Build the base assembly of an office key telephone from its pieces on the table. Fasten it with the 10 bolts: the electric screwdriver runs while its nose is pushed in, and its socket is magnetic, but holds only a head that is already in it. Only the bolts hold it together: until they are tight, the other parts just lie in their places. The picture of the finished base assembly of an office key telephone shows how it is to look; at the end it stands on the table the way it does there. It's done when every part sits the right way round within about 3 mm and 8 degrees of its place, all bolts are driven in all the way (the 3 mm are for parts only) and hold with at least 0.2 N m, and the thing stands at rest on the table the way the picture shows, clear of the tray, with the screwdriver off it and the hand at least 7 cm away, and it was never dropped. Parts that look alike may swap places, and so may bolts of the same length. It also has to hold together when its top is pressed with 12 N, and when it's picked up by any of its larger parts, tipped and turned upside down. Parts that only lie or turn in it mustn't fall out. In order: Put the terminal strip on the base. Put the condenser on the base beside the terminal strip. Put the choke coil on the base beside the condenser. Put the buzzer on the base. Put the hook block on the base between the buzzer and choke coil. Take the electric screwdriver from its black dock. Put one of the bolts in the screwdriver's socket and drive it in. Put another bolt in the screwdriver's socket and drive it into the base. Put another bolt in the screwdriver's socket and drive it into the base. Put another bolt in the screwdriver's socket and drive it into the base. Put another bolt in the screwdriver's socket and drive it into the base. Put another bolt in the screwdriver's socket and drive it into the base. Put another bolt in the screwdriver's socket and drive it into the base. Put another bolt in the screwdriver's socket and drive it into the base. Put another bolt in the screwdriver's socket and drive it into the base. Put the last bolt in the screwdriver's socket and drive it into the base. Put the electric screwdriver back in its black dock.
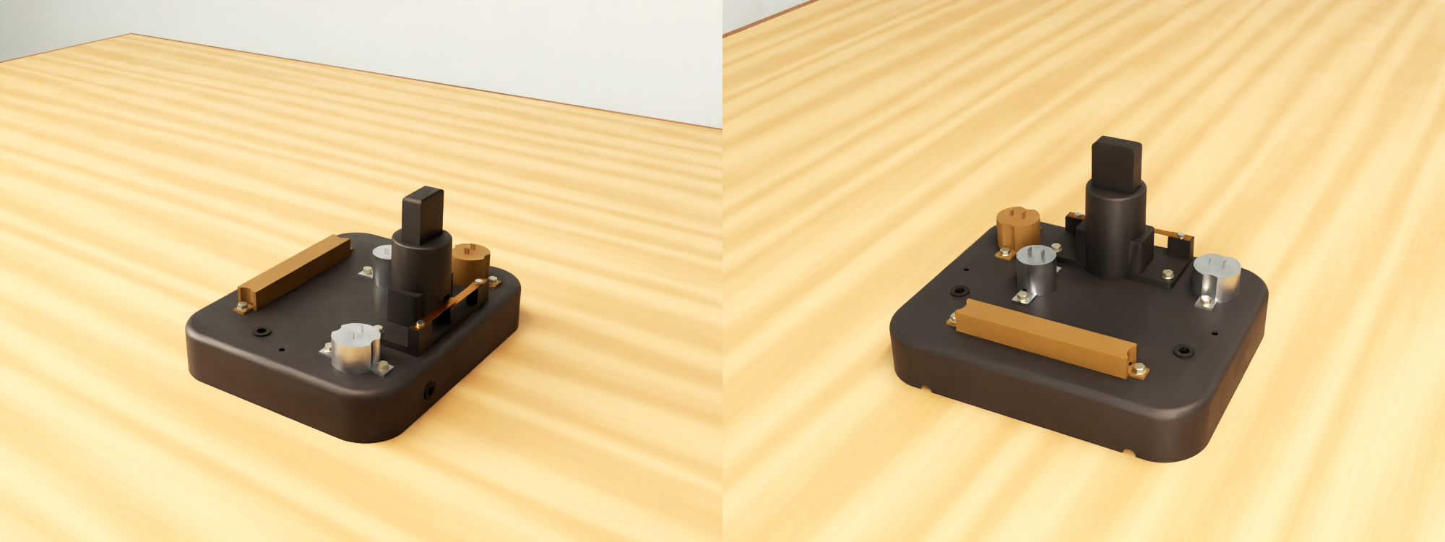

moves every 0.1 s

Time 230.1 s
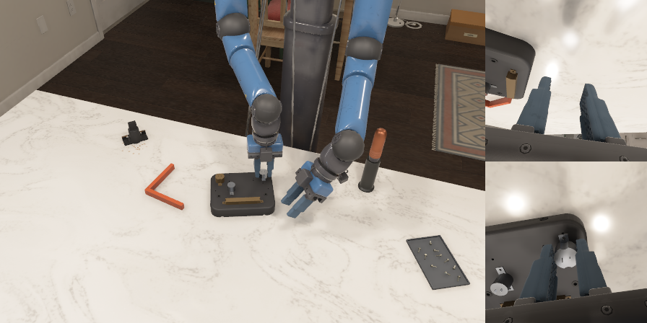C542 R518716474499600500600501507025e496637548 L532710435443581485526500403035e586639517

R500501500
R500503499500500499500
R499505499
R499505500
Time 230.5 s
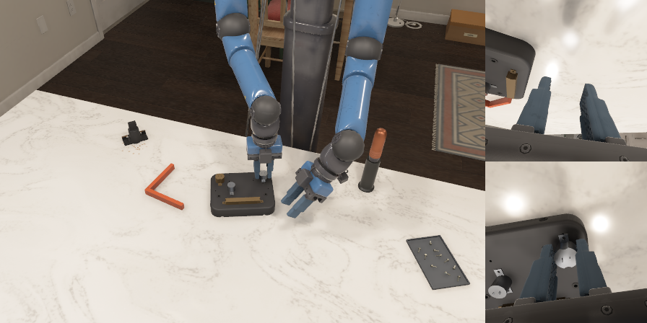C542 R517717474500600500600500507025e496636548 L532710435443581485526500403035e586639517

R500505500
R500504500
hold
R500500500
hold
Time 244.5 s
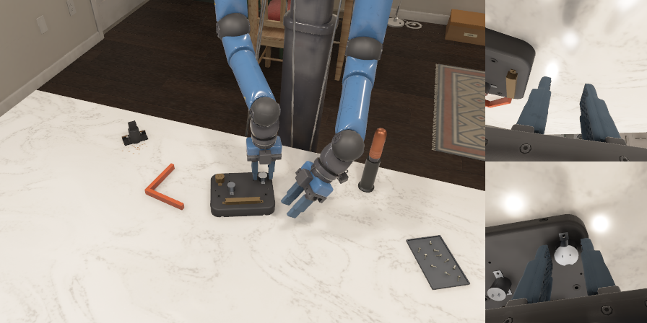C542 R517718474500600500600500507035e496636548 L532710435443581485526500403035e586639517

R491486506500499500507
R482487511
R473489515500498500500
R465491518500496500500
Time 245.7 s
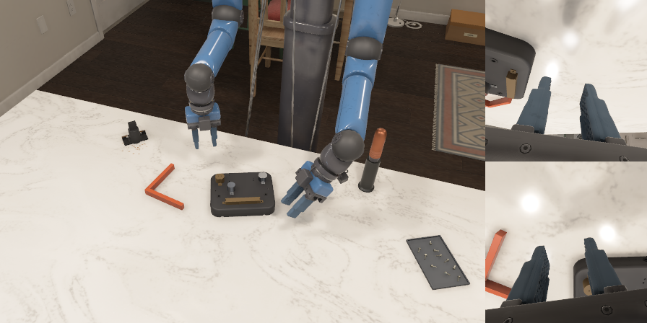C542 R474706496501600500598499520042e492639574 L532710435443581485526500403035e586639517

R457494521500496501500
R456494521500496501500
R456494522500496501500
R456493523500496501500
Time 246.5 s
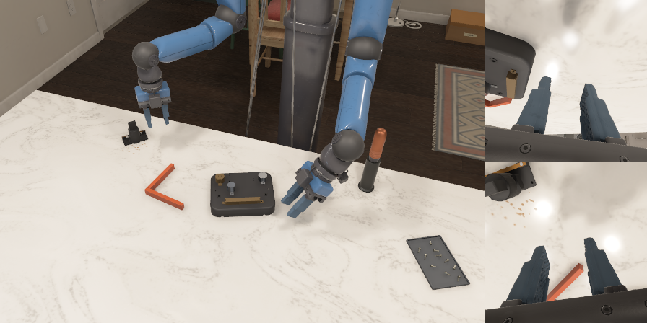C542 R434700517500600500594500534042e493639571 L532710435443581485526500403035e586639517

R455496522500496500500
R458496522501497500500
R464498519501497501500
R474504514
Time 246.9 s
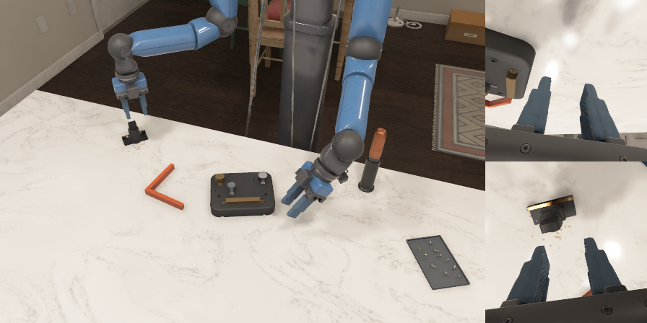C542 R416699527501600500592500539042e486639566 L532710435443581485526500403035e586639517

R484508509501498501500
R492508503
R497506500
hold
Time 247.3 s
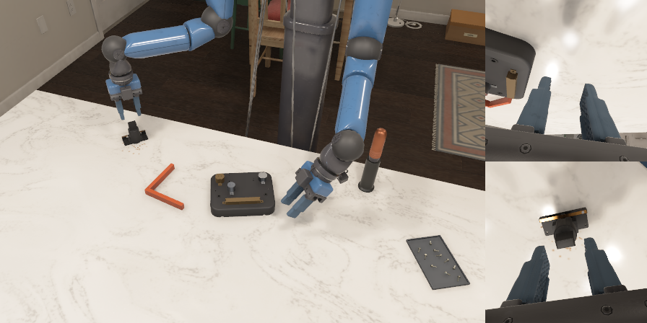C542 R412702529500600500591500540042e483639565 L532710435443581485526500403035e586639517

R500501500
R500500500
hold
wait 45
R500502500
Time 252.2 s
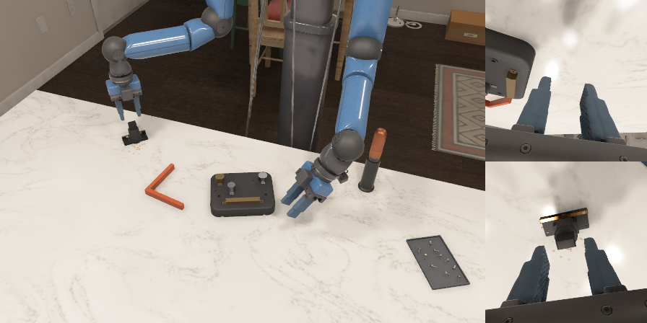C542 R412703529500600500592500540042e483639565 L532710435443581485526500403035e586639517

R500504500499499500500
R500508499499498500500
R501513499500498500500
R501514499
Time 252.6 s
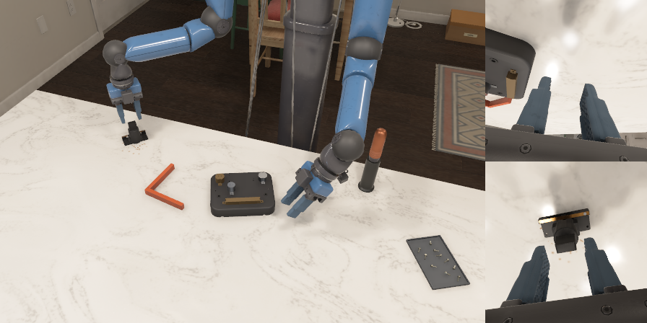C542 R412706529500600500591500542042e483639564 L532710435443581485526500403035e586639517

R501513500500499500500
R501513500
R501512500
R500509500
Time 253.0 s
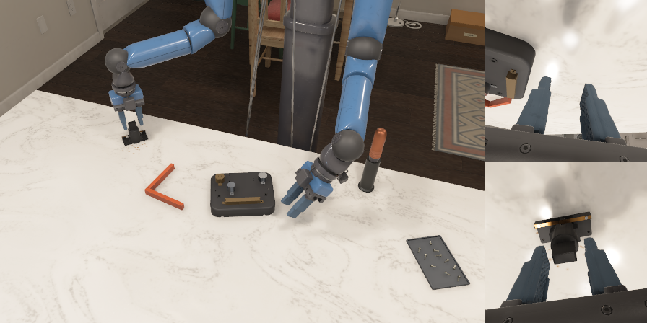C542 R412712528500600500590500543042e482639564 L532710435443581485526500403035e586639517

R499506500
R500503500
hold
hold
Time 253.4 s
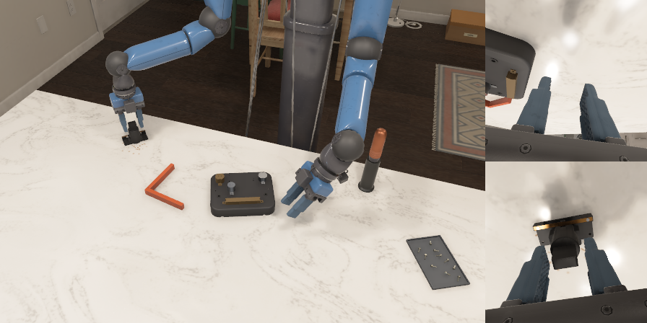C542 R412714528500600500590500543042e482638564 L532710435443581485526500403035e586639517

R500500500500500500460
R500500500500500500460
R500500500500500500460
hold
R500500500500500500465
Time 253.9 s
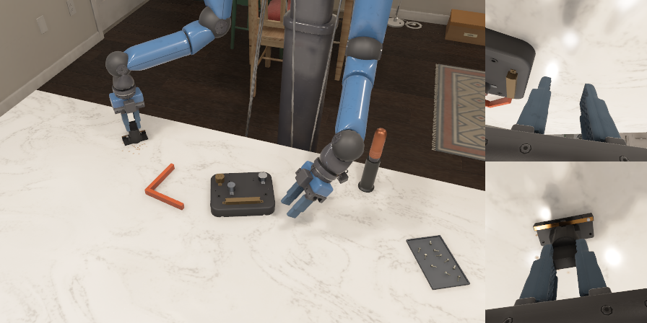C542 R412714528500600500590500543025e482638564 L532710435443581485526500403035e586639517

hold
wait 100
R500496500
R501492500
R504488497
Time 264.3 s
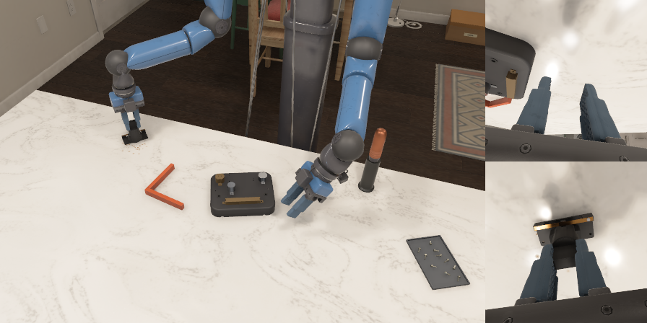C542 R412712528500600500590500543024e482639564 L532710435443581485526500403035e586639517

R510485495500501500500
R520485489500503500500
R530489484500504500500
R538492479500504500500
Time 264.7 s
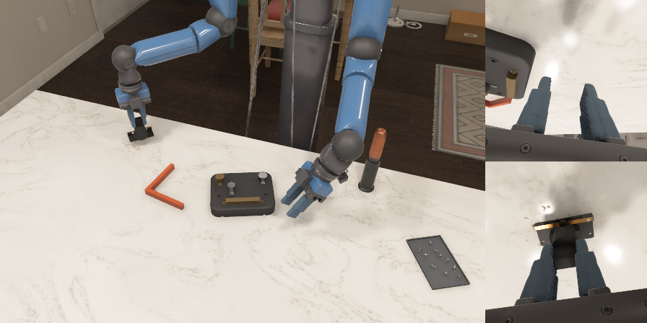C542 R420707524499600500592500540024e488639566 L532710435443581485526500403035e586639517

R542493476500505499500
R543493474499506499500
R541493473499506499500
R541493474500505499500
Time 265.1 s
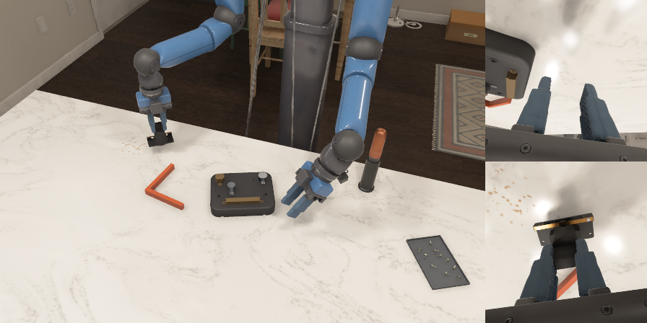C542 R439704512500600500595500532024e493639571 L532710435443581485526500403035e586639517

R541493474500505500500
R543493475499505500500
R545493476499506499500
R545494475500506499500
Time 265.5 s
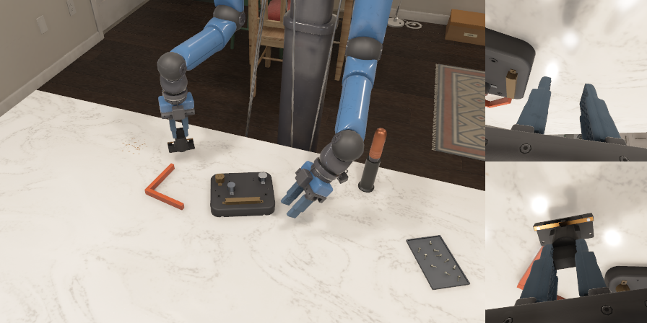C542 R458701501499600500597501524024e493639573 L532710435443581485526500403035e586639517

R544494474500505499500
R544494474500505499500
R545494473500506499500
R545494471500506499500
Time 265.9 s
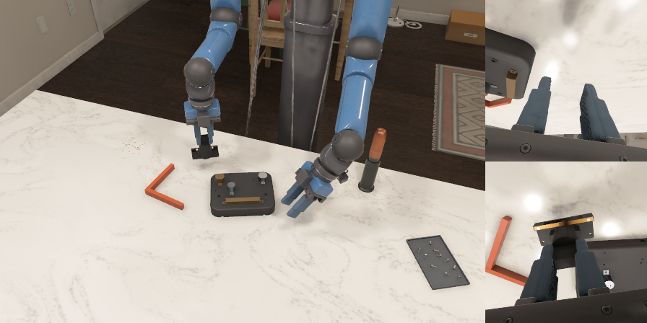C542 R475698491499600500599501517024e490639568 L532710435443581485526500403035e586639517

R543494470500505499500
R541495472500505499500
R538496475499505499500
R530500480499504499500
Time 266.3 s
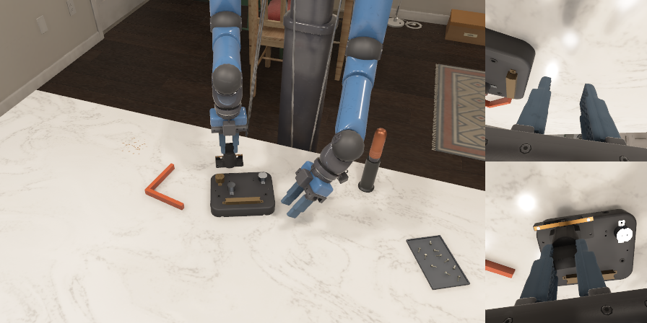C542 R495696478500600500600500508024e491638557 L532710435443581485526500403035e586639517

R522505486500503499500
R512507492500502500500
R504507496
R501505499
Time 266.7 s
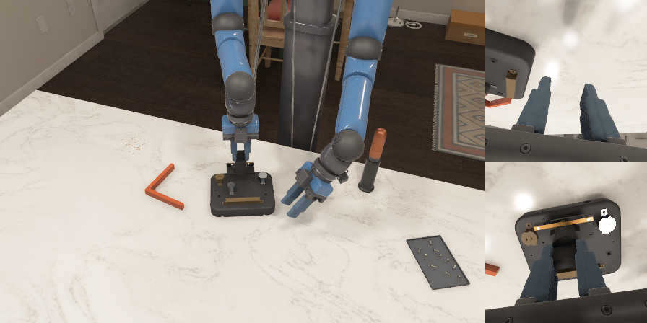C542 R501699473500600500600500505024e492638553 L532710435443581485526500403035e586639517

hold
hold
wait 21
R500500500
R500501499
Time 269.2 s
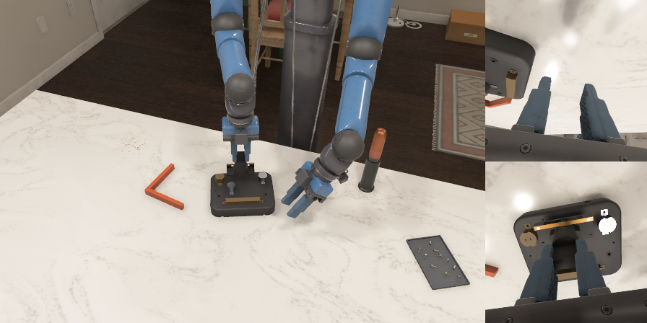C542 R501700474500600500600500505024e492638553 L532710435443581485526500403035e586639517

R500503499
R501505499
R501508500
R500509500
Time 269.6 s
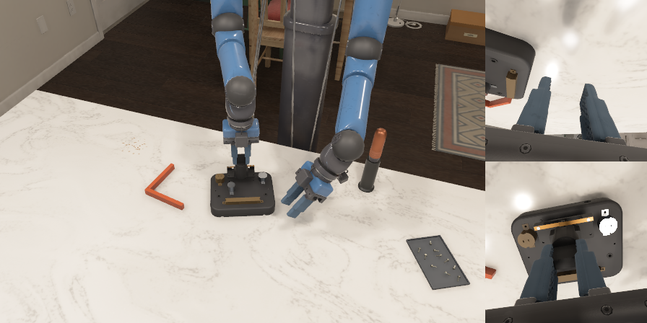C542 R501702473500600500600500505024e492638552 L532710435443581485526500403035e586639517

R500508501
R500507501
R500506501
R500504501
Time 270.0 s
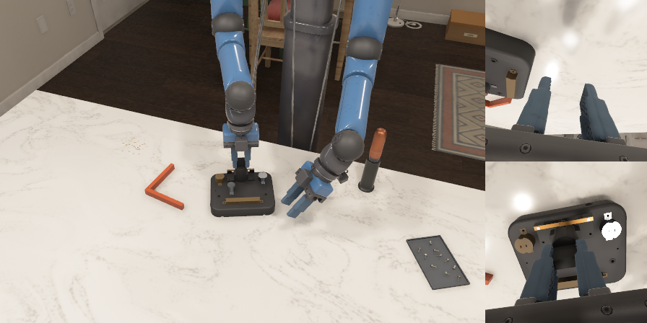C542 R501706473500600500600500505024e492638552 L532710435443581485526500403035e586639517

R500502500
R500502500
hold
hold
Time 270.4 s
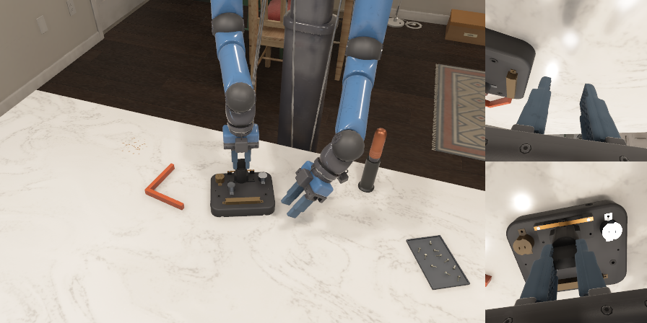C542 R501706473500600500600500505024e492637552 L532710435443581485526500403035e586639517

R500501500501500500500
hold
hold
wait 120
R500501501500500500514
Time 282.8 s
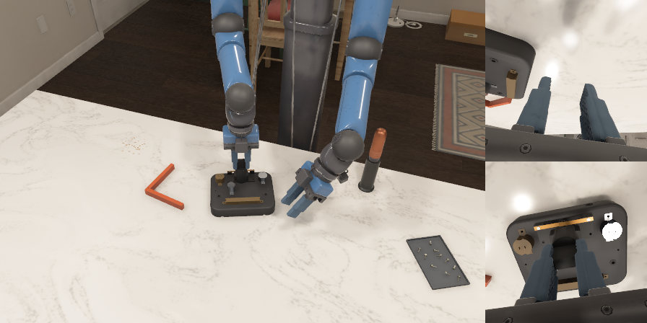C542 R501706473500600501600500505024e492637552 L532710435443581485526500403035e586639517

R500501501500500500511
hold
hold
hold
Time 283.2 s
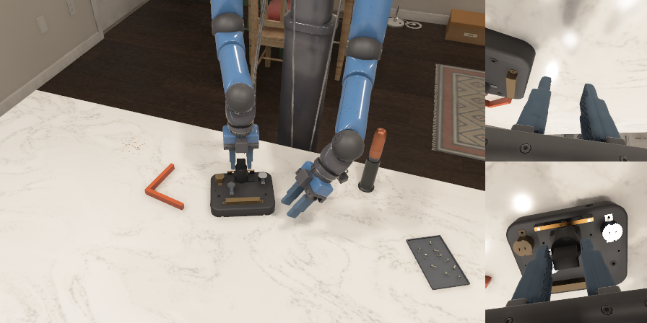C542 R501707474500600501600500505035e492637552 L532710435443581485526500403035e586639517

hold
R500499500 L501500500
R500496500 L506500499
R500493500 L512500499
R501489499 L522500498
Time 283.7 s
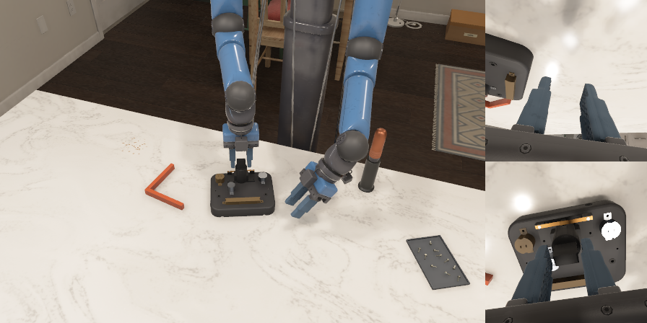C542 R501705473500600501600500505035e492637552 L536710435443581485526500403035e587639518

R504484498 L532500497
R510480494500499500500 L538500496
R516479489 L541500495
R524478484500498500500 L544501495
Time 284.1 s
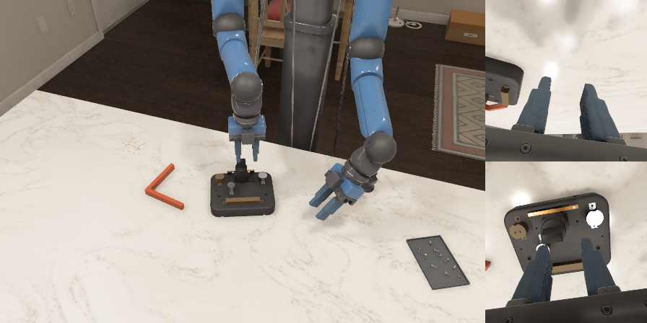C542 R507696470500600500600500506035e493637549 L553710433443581485526500403035e588639518

R531478481500497500500 L546502495
R535478479500497500500 L544502496
R536477478500498500523 L538502497
R536477478500498500500 L527501499
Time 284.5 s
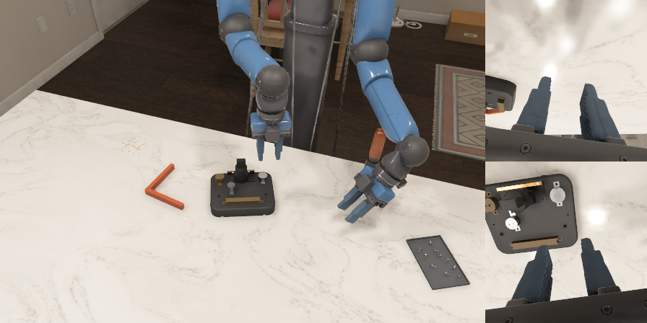C542 R522686460500600500599500510035e498634538 L571711431443581485526500403035e589639515

R535478479500497499500 L517500500
R533478479500497499500 L508500501
R531477479500497500500
R532476478500497500500 L500499500
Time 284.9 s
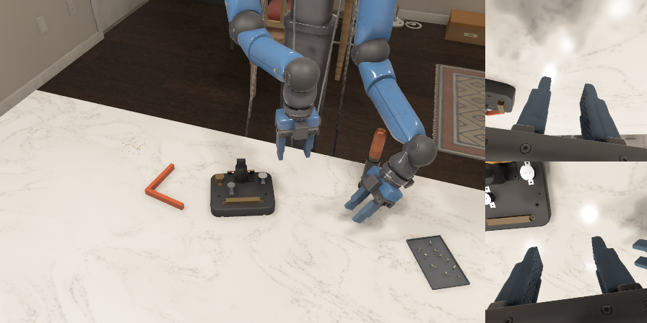C542 R536676451500600500599500515058e506627526 L574711431443581485526500403035e590638514

R533477477
R531479480500498500500
R527480484499497500500
R520484489
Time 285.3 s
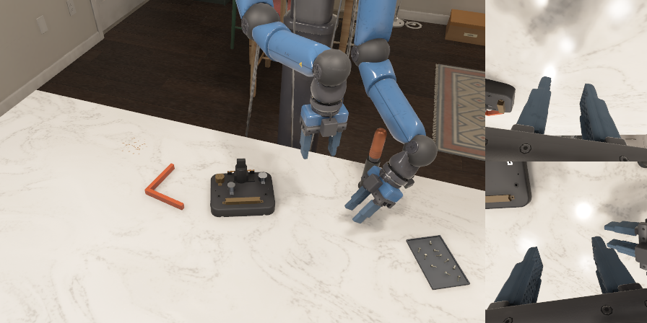C542 R549667442500600500598500518058e515618515 L574711431443581485526500403035e590638514

R513489493 L500500501
R506495497
R502498499
hold
hold
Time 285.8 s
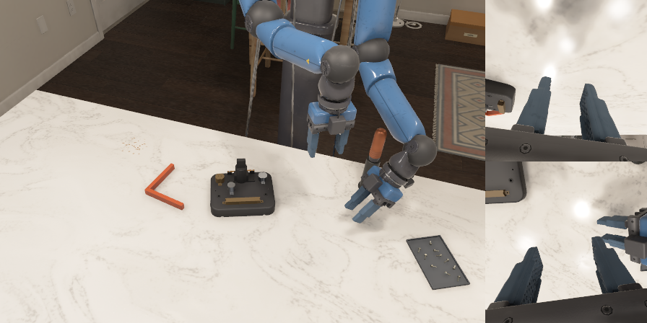C542 R552665441500600500598500518058e517615513 L574711431443581485526500403035e590638514

hold
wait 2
B499501500
B494504500
B486508500
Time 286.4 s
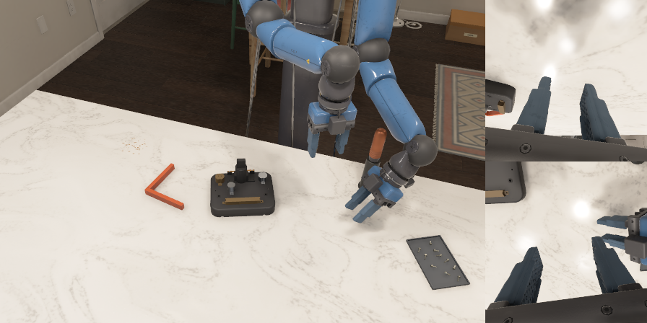C542 R552665441500600500598500518058e518615513 L574711432443581485526500403035e591638514

B477512500
B470516501
B464520501
B460522501
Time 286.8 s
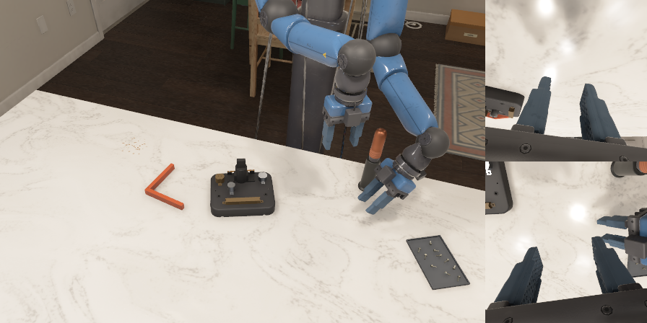C542 R564665450500600500598500519058e529615522 L586711440443581485526500403035e602638523

B457523500
B457523500
B458523500
B461521501
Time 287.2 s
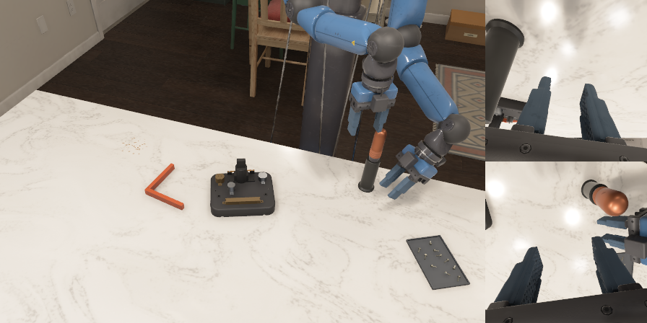C542 R579665461500600500598500519058e546615534 L602711452443581485526500403035e620638536

B465519501
B471516501
B478512500
B486507500
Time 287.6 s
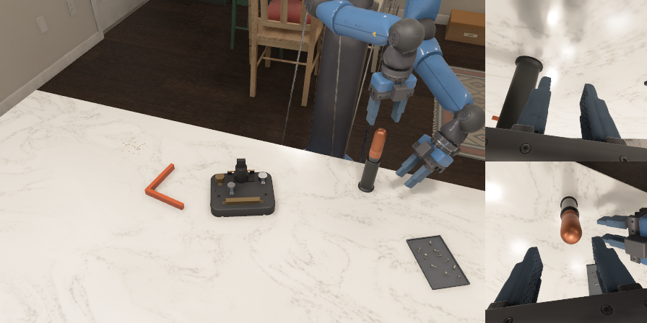C542 R594665472500600499598501519058e559615543 L616711463443581485526500403035e632638545

hold
hold
hold
hold
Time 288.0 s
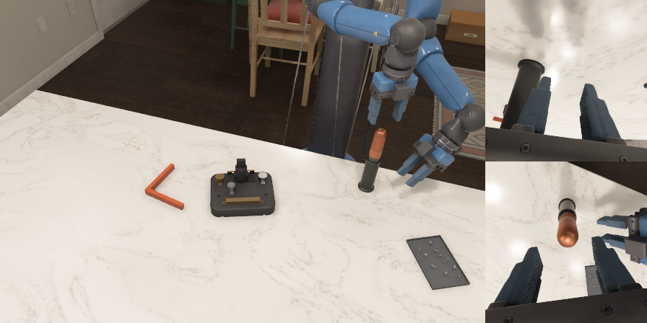C542 R595665473500600500598500519058e560615544 L617711463443581485526500403035e633638546

hold
hold
hold
hold
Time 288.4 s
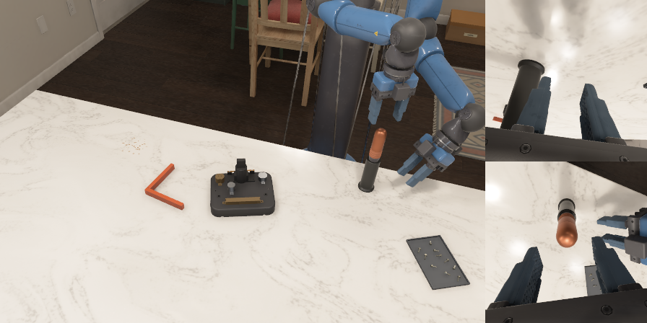C542 R595665473500600500598500519058e560615544 L617711463443581485526500403035e633638546

hold
hold
hold
hold
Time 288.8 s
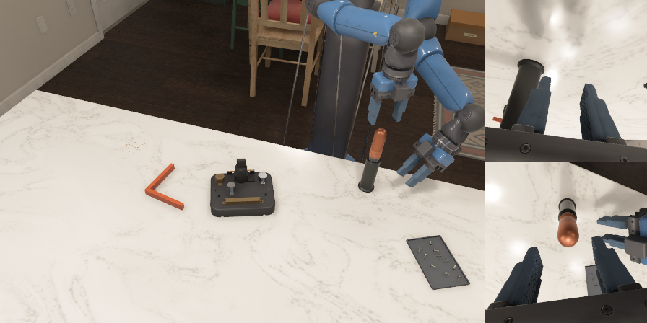C542 R594665473500600500598500519058e560615544 L617711463443581485526500403035e633638546

hold
hold
hold
hold
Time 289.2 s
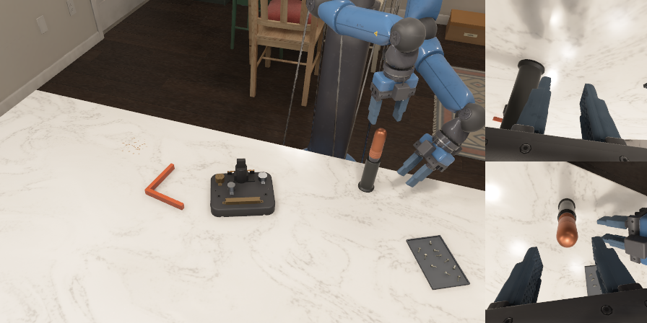C542 R595665473500600500598500519058e560615544 L617711463443581485526500403035e633638546

hold
hold
hold
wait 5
R500501500
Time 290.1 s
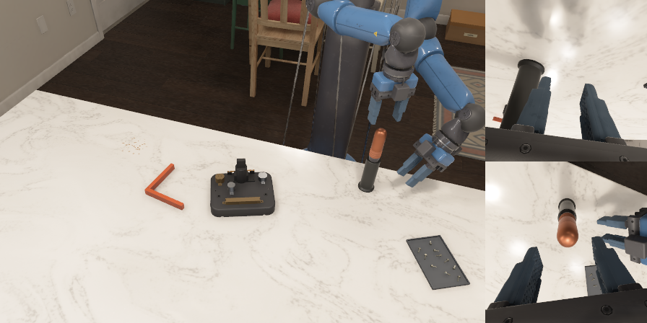C542 R595665473500600500598500519058e560615544 L617711463443581485526500403035e633638546

R500503500
R500507500
R500513500
R500517500
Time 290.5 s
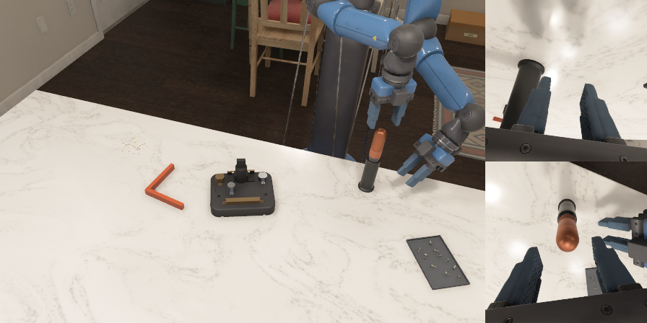C542 R595669473500600500598500519058e560615544 L617711463443581485526500403035e633638546

R500521501
R501525501
R501527501
R500526501
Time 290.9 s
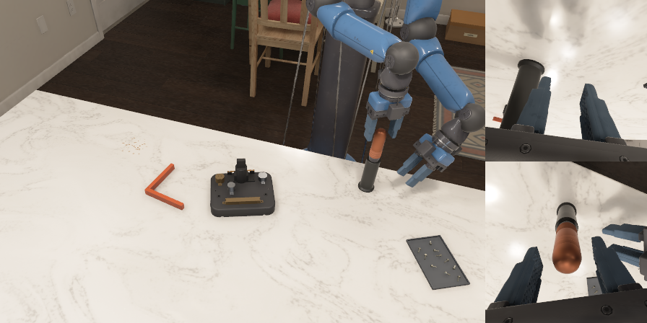C542 R595680473500600500598500519058e560615544 L617711463443581485526500403035e633638546

R500526501
R500525501
R500521500
R499516500
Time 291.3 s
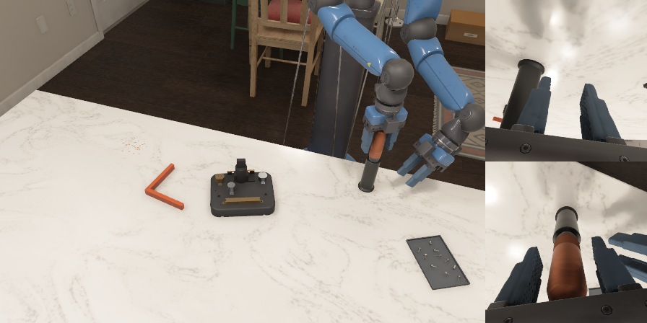C542 R595691473500600500598500519058e561614543 L617711463443581485526500403035e633638546

R499511500
R500507500
R500505500
R500504500
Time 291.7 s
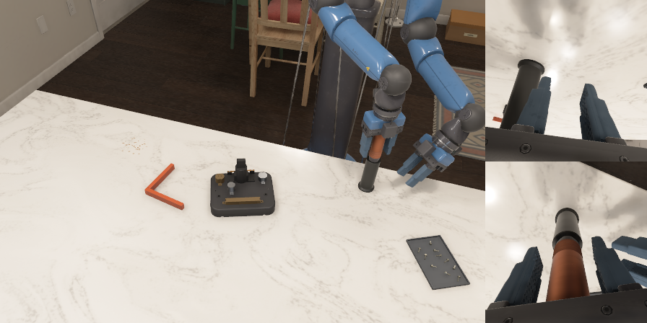C542 R595695473500600500598500519058e561612542 L617711463443581485526500403035e633638546

R500503500
R500503501
R500503501
R500503501500500500460
R500503501500500500460
